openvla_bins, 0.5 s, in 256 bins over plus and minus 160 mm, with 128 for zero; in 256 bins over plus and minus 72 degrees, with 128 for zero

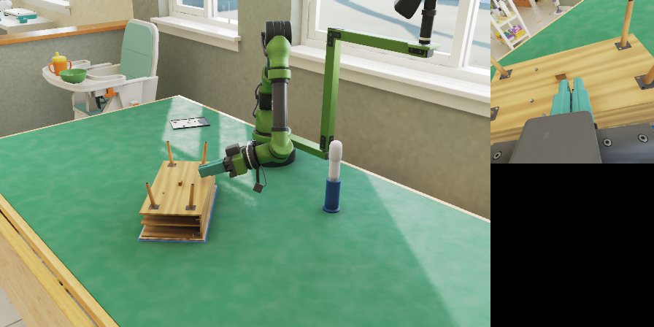R -113 20 1387, -95 27 18, 7 -37 93, 6. Camera 717, 0 -91 -42

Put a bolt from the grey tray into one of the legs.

107 102 153 74 168 109 0
